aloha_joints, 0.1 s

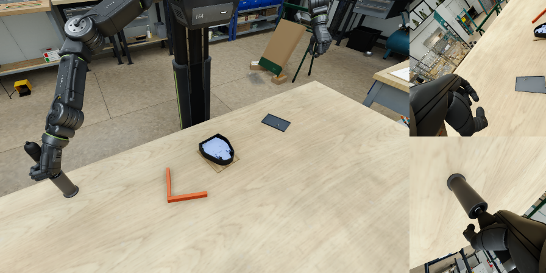R joints 15 71 -38 55 21 -29 -30, 402 -779 133, -6 -95 -29, 78 14 -61, 0, tips 38 49 87, 17 30 60, 4 31 59, -9 36 49, -17 32 46. L joints 66 89 -79 128 64 -45 28, 429 310 262, 1 0 -100, -94 34 -1, 5, tips 14 -27 90, 15 -52 91, 6 -37 62, -8 -34 55, -18 -33 50. Torso joints 805. Base. Camera 947 -495 617, -63 34 -70, 49 87 -1
[1.143, 1.561, -1.386, 2.238, 1.119, -0.777, 0.492, 0.06, 0.014, -0.027, 0.090, 0.015, -0.052, 0.091, 0.006, -0.037, 0.062, -0.008, -0.034, 0.055, -0.018, -0.033, 0.050, 0.259, 1.232, -0.661, 0.968, 0.368, -0.511, -0.518, 0.00, 0.038, 0.049, 0.087, 0.017, 0.030, 0.060, 0.004, 0.031, 0.059, -0.009, 0.036, 0.049, -0.017, 0.032, 0.046, 0.805, 0.000, 0.000, 0.000]

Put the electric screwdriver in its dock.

[1.143, 1.561, -1.386, 2.238, 1.117, -0.777, 0.492, 0.07, 0.014, -0.027, 0.090, 0.015, -0.052, 0.091, 0.006, -0.036, 0.062, -0.008, -0.034, 0.055, -0.018, -0.033, 0.050, 0.264, 1.228, -0.663, 0.962, 0.375, -0.509, -0.526, 0.00, 0.028, 0.061, 0.082, 0.017, 0.036, 0.043, 0.006, 0.038, 0.041, 0.003, 0.024, 0.043, -0.015, 0.031, 0.046, 0.805, 0.000, 0.000, 0.000]
